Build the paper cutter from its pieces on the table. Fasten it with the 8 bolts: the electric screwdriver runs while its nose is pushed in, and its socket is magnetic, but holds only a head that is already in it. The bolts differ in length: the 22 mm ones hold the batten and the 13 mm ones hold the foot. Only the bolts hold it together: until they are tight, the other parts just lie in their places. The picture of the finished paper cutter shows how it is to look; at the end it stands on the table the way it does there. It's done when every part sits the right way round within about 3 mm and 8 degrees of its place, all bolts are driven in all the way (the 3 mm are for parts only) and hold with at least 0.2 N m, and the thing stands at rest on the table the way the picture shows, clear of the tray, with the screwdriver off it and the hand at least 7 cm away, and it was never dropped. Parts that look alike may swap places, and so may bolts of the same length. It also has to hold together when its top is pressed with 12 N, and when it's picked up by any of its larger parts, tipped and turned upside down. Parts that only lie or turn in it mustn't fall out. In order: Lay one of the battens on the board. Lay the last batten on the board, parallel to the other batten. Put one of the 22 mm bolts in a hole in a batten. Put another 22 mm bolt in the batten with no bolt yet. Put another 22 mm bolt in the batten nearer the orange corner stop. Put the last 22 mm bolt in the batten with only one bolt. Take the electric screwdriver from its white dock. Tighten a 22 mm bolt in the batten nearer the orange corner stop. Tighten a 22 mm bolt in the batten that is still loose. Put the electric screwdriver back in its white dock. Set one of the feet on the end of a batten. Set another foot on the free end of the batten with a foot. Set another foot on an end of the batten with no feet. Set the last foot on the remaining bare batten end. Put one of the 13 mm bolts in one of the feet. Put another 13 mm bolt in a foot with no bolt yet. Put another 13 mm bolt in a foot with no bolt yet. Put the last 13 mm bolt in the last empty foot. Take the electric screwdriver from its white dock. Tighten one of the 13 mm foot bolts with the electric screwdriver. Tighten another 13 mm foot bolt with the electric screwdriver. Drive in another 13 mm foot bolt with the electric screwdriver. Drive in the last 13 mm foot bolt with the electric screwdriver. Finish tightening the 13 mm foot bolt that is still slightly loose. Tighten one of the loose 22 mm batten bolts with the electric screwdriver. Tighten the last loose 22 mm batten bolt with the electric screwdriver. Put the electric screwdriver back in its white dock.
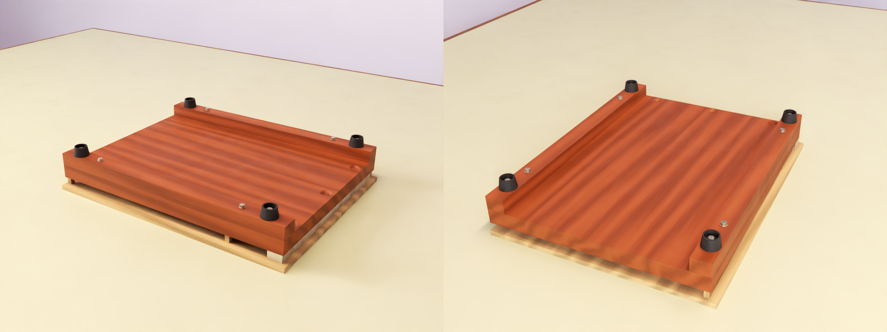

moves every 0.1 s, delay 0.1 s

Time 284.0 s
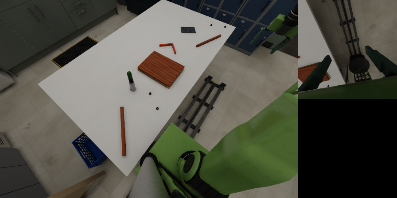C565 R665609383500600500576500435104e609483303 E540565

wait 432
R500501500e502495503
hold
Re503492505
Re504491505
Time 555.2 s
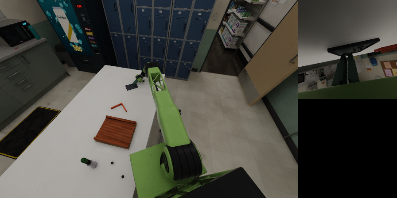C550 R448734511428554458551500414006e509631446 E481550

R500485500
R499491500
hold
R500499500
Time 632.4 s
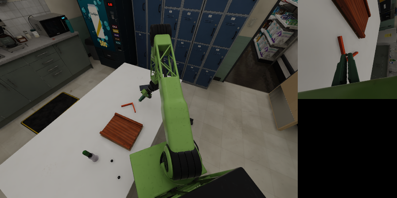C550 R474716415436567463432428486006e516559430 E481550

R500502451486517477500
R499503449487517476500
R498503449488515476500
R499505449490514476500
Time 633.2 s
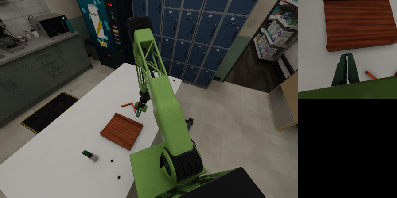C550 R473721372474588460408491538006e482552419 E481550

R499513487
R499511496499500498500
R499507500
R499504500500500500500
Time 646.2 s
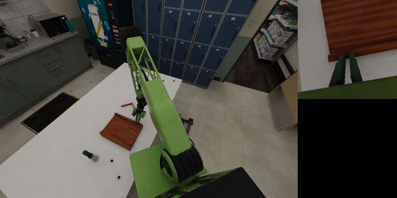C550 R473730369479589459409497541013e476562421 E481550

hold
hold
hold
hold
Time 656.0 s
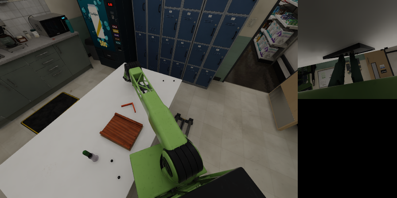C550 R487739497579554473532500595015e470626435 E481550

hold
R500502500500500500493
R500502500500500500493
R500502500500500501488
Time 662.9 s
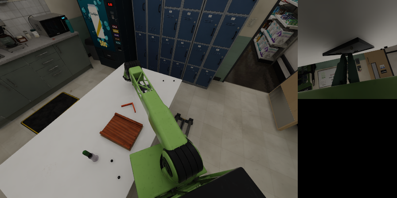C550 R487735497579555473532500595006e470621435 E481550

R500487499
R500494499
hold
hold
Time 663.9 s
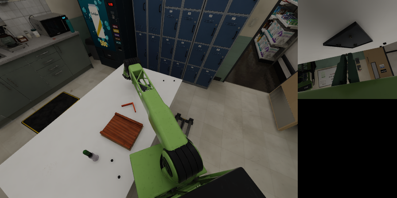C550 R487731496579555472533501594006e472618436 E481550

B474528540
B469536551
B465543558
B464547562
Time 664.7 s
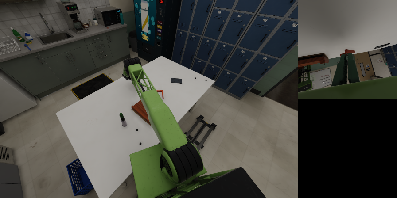C550 R487730497579555473532500595006e475618438 E481550

R501501501500500500500 B487530535
B492519522
B498508509
hold
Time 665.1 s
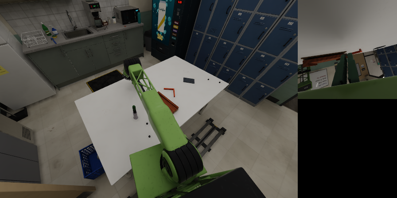C550 R487730496579554473532500595006e470618434 E481550

hold
hold
hold
hold
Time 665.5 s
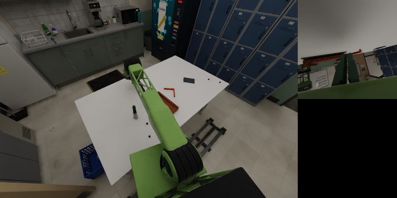C550 R487730496579555473532500595006e470618434 E481550

hold
hold
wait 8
R501499500499498500500
R505496499496493499500
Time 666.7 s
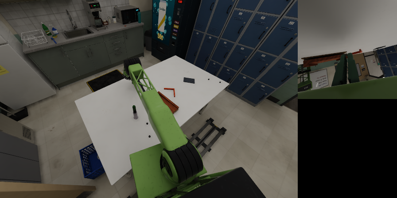C550 R487730496579555473532500595006e470617434 E481550

R509492497491486498500
R515487496484477496500
R518484495478469495500
R518482495474466494500
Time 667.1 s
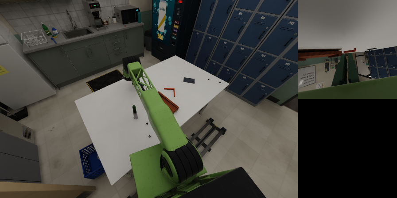C550 R493726495587547487505518598006e468608432 E481550

R516483494471465493500
R513486493470465492500
R511488492469465491500
R509490491469466491500
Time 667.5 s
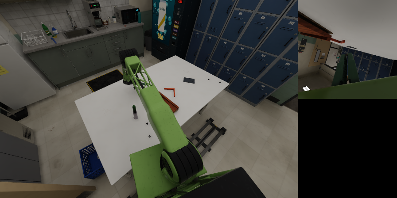C550 R499719492591538517462560570006e466593428 E481550

R507491489469467490500
R503492486469468489500
R500494484469468489500
R499496482469468489500
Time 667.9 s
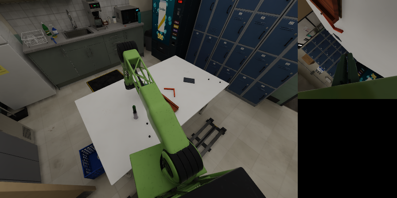C550 R501715486579540546454589501006e467579424 E481550

R498498480469468488500
R496499477469468488500
R495499473470467488500
R496501469471466487500
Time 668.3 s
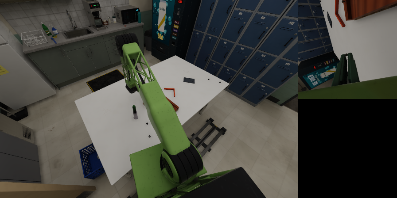C550 R500714475560553560486581443006e469567421 E481550

R496504465472466487500
R496505462472466487500
R497505458472465488500
R498506453473464488500
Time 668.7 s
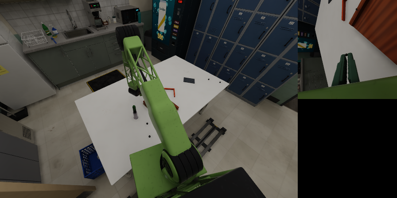C550 R498716461542567562533552421006e474557418 E481550

R499507449474464489500
R498508448476465490500
R498510451479468491500
R499513461483476494500
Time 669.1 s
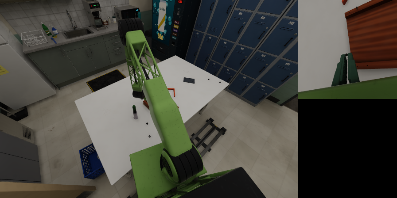C550 R497719438523583551579515440006e478551416 E481550

R500515474489484496500
R501514488494492498500
R500511498
R500507501
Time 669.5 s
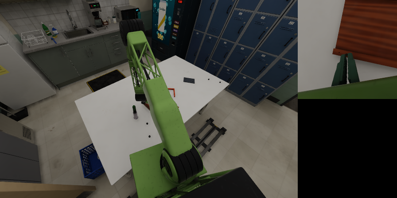C550 R497725428518589542590503457006e478555418 E481550

hold
R500501501
hold
R500501500
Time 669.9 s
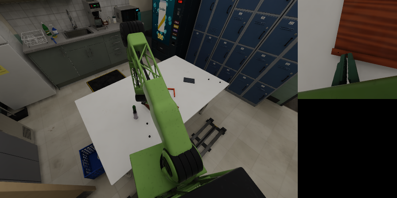C550 R497726428518589542590503457006e478556419 E481550

hold
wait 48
R499501500
R499502500
R500502500
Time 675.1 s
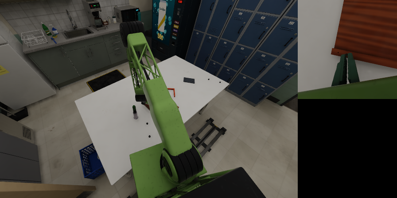C550 R497727428518589542590503456006e478556419 E481550

R500502500
R500502499
R500502499
R500502500
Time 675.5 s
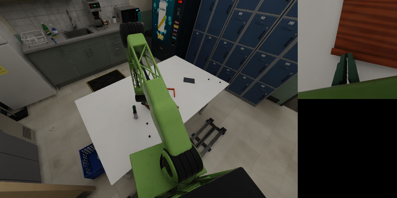C550 R497727428518589542590503456006e478557420 E481550

R500502500
R500502500
hold
hold
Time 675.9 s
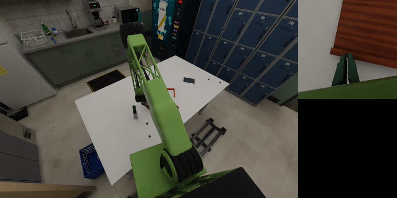C550 R497728428518589542590503456006e477558420 E481550

hold
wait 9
R500501500
R500502500
R500503501
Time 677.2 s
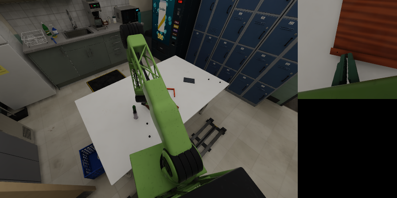C550 R497729428518589542590503456006e477559420 E481550

R500504501
R500503500500500500515
R500501500500500500507
hold
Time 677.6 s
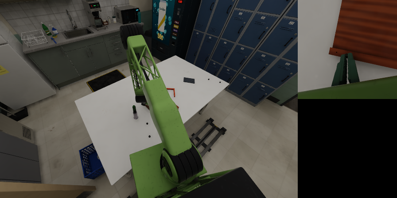C550 R497730428518589542590503456013e477560421 E481550

hold
hold
hold
hold
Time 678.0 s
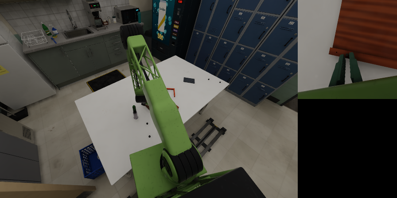C550 R497730428518589542590503456013e477560421 E481550

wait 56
R500498500
R500494500
R501485500
R501474499
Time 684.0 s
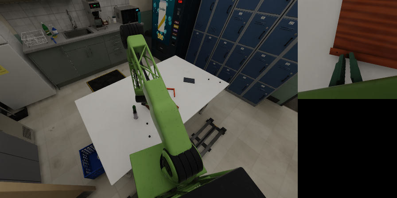C550 R497728428518589542590503457013e478556419 E481550

R500466499
R500461501
R500458501
R500457500
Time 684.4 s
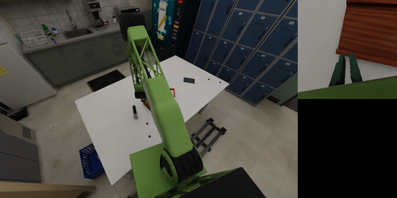C550 R497709428518589542590503456013e482538409 E481550

R497457498500499501500
R494458496499497502500
R488463489498495505535
R479471478496491509500
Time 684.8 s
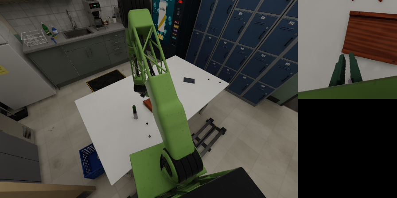C550 R494691426512590542592506460013e487519396 E481550

R473479471494488510500
R472485468492487510500
R472490467490487507500
R473493466487488503500
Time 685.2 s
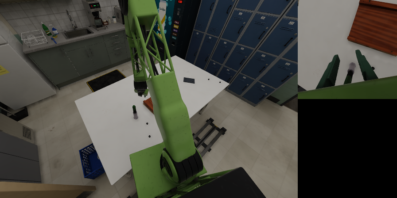C550 R483684414494594534596515475048e489508385 E481550

R473496463484489499500
R474499462483491494500
R477503466483493492500
R483509474486495494500
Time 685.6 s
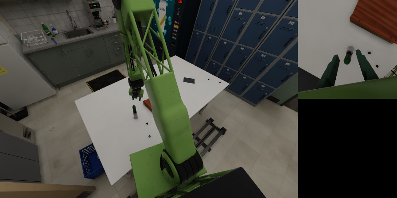C550 R470682396496600508599504488048e480505378 E481550

R492513485491497496500
R496513493
R498510498499499499500
R500506500
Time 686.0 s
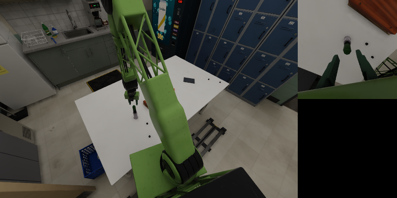C550 R468687392500600500600500491048e475509380 E481550

R500504501
hold
hold
hold
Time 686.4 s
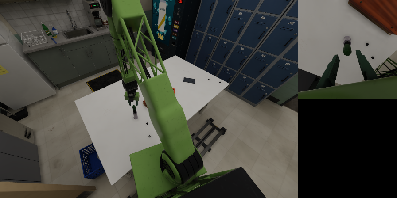C550 R468689392500600500600500491048e474510381 E481550

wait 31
R500502500
R500505500
R500512500
R500521500
R500529499
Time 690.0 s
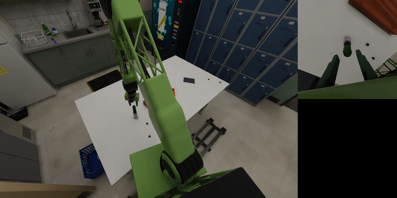C550 R468694392500600500600500491048e472516385 E481550

R500533499
R500533499
R500529500
R500522500
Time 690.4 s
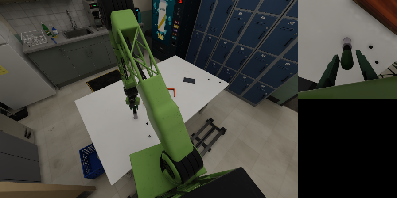C550 R468707391500600499600500491048e466529395 E481550

R500514500
R500508500
R500505501
R500503501
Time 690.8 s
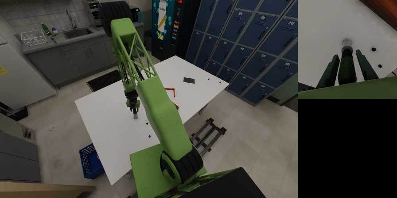C550 R468713392500600500600500491048e464534398 E481550

hold
R500500499500499500460
R500500499500499500460
R500500500500500500460
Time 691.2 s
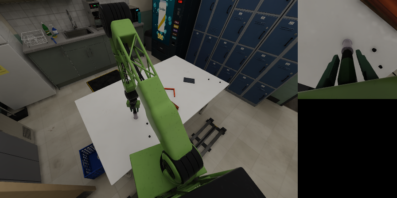C550 R468713392500600500600500492034e464535398 E481550

R500500500500500500466
hold
hold
hold
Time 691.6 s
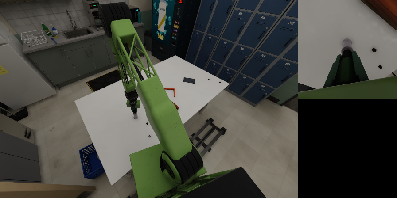C550 R468713392500600500600500492027e464534398 E481550

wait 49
R500499500
R500497501
R500491500
R500484499
R500476500
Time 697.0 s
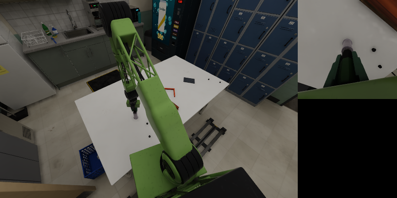C550 R468711392500600500600500492027e465531396 E481550

R500470501
R501466500
R501465500
R504466503500502500500
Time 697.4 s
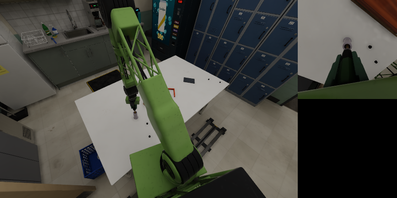C550 R468697392500600500600500492027e472517386 E481550

R509468508500504500500
R517476518500507500500
R524484528501510500500
R531489534501512500500
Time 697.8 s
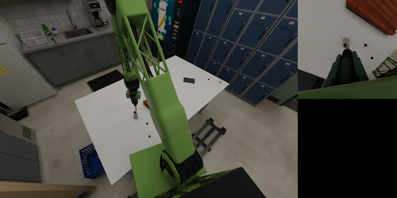C550 R474685398500600500599500484027e484507382 E481550

R535490535501513500500
R536491537501513500500
R536493537500513500500
R536495537500513500500
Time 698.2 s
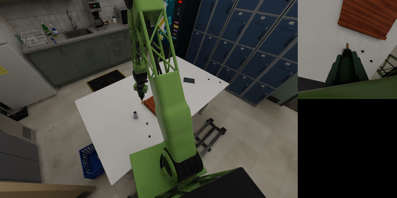C550 R491681415500600500593500462027e501506387 E481550

R535498536501513500500
R535502535501512500500
R535505535500511500500
R535506536500511500500
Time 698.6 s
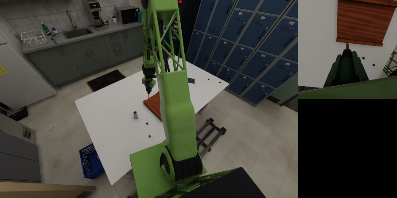C550 R507682431499600501584501445027e514509394 E481550

R534506536500511500500
R533507535500511500500
R532510535500511499500
R532513534500510499500
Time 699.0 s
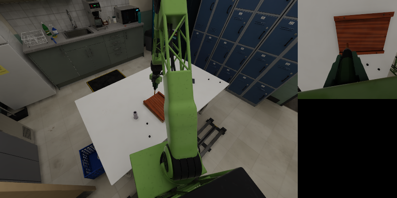C550 R522685447500600500573500432027e526516402 E481550

R533513532500510500500
R531515529500509500500
R526517527500507500500
R518516518500504500500
